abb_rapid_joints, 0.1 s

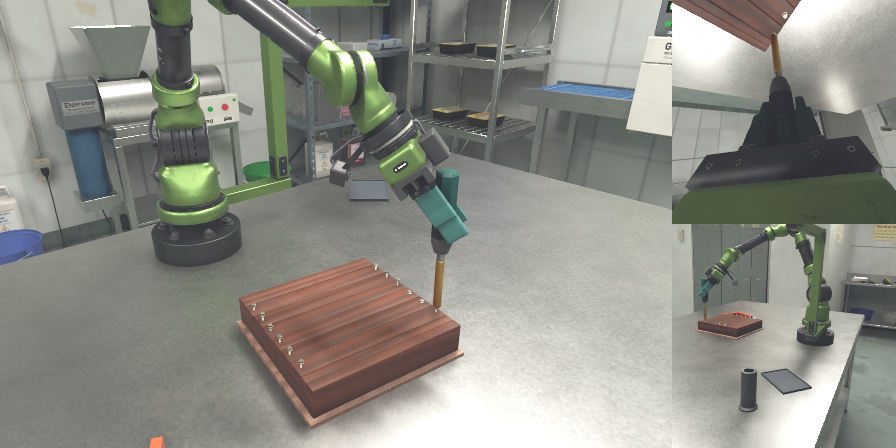R joints 21 23 36 102 4 30 -48, 506 140 183, 47 39 -80, -64 77 0, 32. Camera 847 -312 432, -72 56 -41, 62 78 -2
MoveAbsJ [21.1,23.3,35.8,102.5,3.6,30.1,-47.8], vmax, fine, tool0;
g_MoveTo 32.3;

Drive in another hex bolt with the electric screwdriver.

MoveAbsJ [21.2,23.4,35.9,102.8,3.7,29.6,-47.9], vmax, fine, tool0;
g_MoveTo 0.3;
